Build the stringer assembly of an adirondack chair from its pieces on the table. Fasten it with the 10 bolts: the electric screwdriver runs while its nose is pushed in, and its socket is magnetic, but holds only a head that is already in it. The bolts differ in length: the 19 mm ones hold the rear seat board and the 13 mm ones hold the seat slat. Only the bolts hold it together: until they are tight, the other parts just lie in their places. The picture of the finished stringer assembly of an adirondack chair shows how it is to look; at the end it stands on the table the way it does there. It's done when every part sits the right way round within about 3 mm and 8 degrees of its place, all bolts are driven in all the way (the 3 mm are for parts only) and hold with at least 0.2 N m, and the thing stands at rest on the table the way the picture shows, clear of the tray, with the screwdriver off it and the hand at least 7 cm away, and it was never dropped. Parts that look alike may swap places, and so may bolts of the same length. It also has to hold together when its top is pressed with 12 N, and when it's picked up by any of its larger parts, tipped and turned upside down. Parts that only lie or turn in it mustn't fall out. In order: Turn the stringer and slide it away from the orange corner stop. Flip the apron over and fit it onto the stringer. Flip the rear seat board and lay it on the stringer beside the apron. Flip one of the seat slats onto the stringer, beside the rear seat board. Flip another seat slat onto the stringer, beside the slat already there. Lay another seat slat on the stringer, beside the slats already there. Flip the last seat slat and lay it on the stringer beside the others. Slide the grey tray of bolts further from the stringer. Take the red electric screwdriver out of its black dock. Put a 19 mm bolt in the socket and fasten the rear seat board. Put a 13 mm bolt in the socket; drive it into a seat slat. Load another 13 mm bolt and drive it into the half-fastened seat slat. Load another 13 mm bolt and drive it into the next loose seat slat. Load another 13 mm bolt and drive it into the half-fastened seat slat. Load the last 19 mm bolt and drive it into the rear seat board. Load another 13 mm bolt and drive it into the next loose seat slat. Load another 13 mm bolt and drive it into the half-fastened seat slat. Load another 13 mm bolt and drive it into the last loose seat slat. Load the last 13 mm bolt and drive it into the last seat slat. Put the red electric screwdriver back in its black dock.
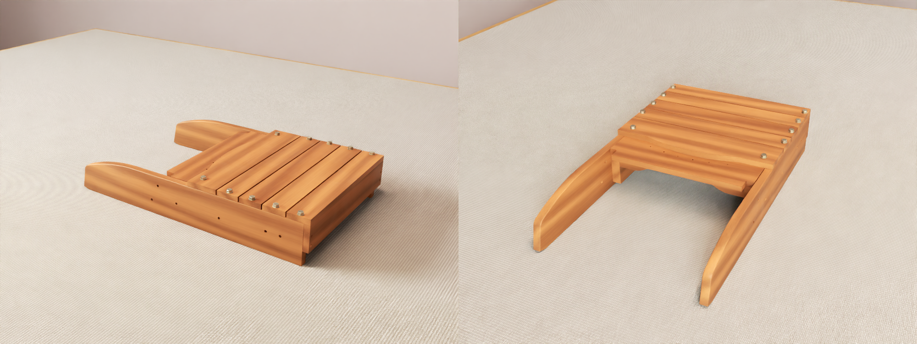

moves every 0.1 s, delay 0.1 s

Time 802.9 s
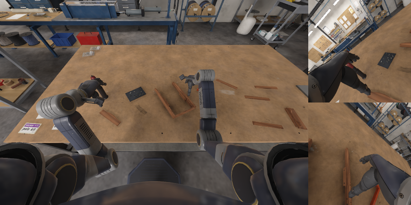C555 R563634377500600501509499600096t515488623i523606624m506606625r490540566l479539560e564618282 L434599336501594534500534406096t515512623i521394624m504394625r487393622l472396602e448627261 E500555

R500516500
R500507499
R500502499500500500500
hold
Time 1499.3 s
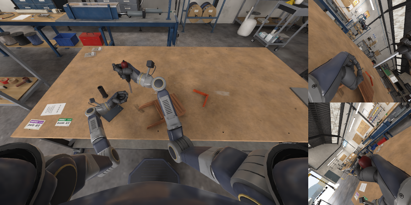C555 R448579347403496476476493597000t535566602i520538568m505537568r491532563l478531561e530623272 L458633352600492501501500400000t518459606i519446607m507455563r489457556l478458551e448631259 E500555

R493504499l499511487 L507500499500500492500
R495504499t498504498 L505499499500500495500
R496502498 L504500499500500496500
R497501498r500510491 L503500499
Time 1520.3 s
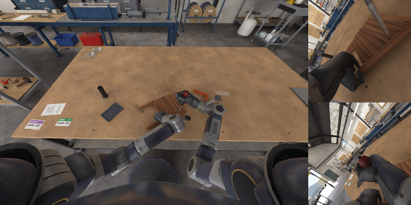C555 R526614333403497476476493597000t535565602i520538568m505537568r490532563l478531560e550633252 L511663322484599495532500405001t518465606i518441608m506457574r490460566l479461560e462630260 E500555

Ri501508488
Rm500506490
R499499499
hold
Rr500509491
hold
Ri502508488
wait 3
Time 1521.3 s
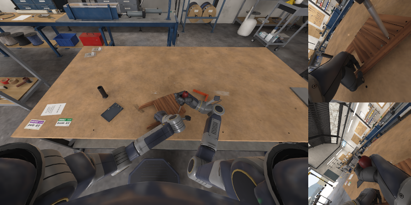C555 R526614333403497476476493597000t535565602i520538568m506537568r491532563l478531560e550633251 L511663322484599495532500405001t518465606i518441608m506457574r490460566l479461560e462630260 E500555

Rm501506490l500508488
hold
Ri501508488
Rm500506490
hold
Rr499509492
R499499500
R499500500
hold
R499501499r498509492
R499501499
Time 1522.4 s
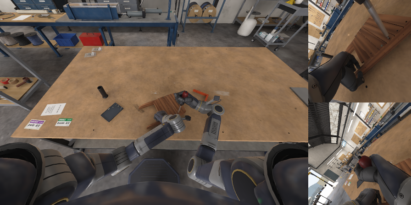C555 R526615334403497476476493597000t535565602i520538568m506537568r491532563l478531560e550633252 L511663322484599495532500405001t518465606i518441608m506457574r490460566l479461560e462630260 E500555

R499501499
R499501498m499506490
R499501498l500508487
Ri500508488
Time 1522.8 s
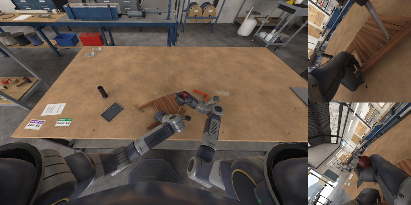C555 R526615334403497476476493597000t535565602i520538568m505537568r490532564l478531560e550633251 L511663322484599495532500405001t518465606i518441608m506457574r490460566l479461560e462630260 E500555

hold
R500501500
Rm500506490r499509491
hold
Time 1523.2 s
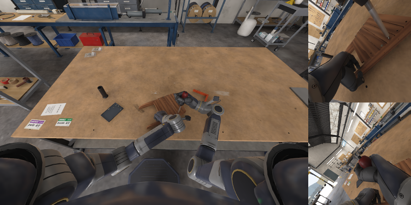C555 R526616334403498476476493597000t535565602i520538568m505537568r490532564l478531560e550633252 L511663322484599495532500405001t518465606i518441608m506457574r490460566l479461560e462630260 E500555

hold
R500499499i501508488
R500498499r500509492
R500497499
R499496499
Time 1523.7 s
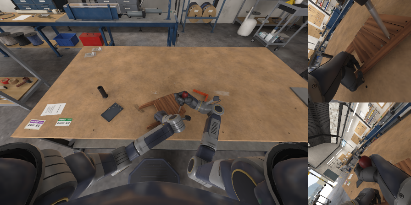C555 R526615334403498476476493597000t535565602i520538568m505537568r491532563l478531560e550633252 L511663322484599495532500405001t518465606i518441608m506457574r490460566l479461560e462630260 E500555

hold
R499498498
hold
hold
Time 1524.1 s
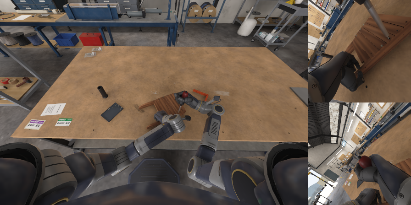C555 R526615334403497476476493597000t535565602i520538568m505537568r491532563l478531560e550633251 L511663322484599495532500405001t518465606i518441608m506457574r490460566l479461560e462630260 E500555

Ri502508488r499509492
Rm501506490l501509488
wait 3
Rm500506490
Rl500508488
Ri501508489
Rr498509492
hold
hold
Rm499506490
hold
hold
Ri500508488
R499500498
R499501498r499509491
